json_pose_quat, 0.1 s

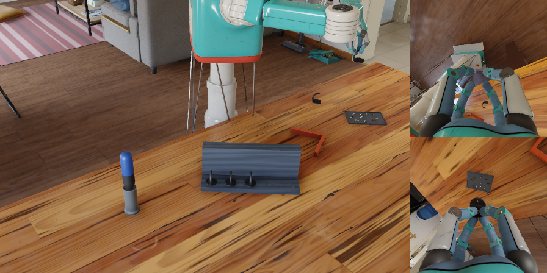R 466 -206 1057, 30 5 -95, -69 71 -18, 9, tips 0 -12 123, 12 0 122, 0 10 123, -11 0 123. L 470 321 940, -30 -4 -95, 77 58 -27, 26, tips 0 19 123, 19 0 123, 0 -20 123, -19 0 123. Base. Camera -208 -1741 1702, 7 84 -54, 100 -8 0
{"right": {"position": [0.466, -0.206, 1.057], "rotation": [0.148, -0.382, 0.912, -0.035], "gripper": 0.009, "thumb": [0.000, -0.012, 0.123], "index": [0.012, 0.000, 0.122], "middle": [0.000, 0.010, 0.123], "ring": [-0.011, 0.000, 0.123]}, "left": {"position": [0.470, 0.321, 0.940], "rotation": [0.126, -0.449, -0.880, 0.090], "gripper": 0.026, "thumb": [0.000, 0.019, 0.123], "index": [0.019, 0.000, 0.123], "middle": [0.000, -0.020, 0.123], "ring": [-0.019, 0.000, 0.123]}, "base": [0.000, 0.000, 0.000]}

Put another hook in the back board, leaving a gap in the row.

{"right": {"position": [0.445, -0.233, 1.050], "rotation": [0.143, -0.236, 0.961, -0.005], "gripper": 0.000, "thumb": [0.000, -0.007, 0.120], "index": [0.006, -0.002, 0.120], "middle": [0.000, 0.005, 0.120], "ring": [-0.005, -0.002, 0.120]}, "left": {"position": [0.469, 0.320, 0.940], "rotation": [0.125, -0.449, -0.880, 0.089], "thumb": [0.000, 0.020, 0.123]}}
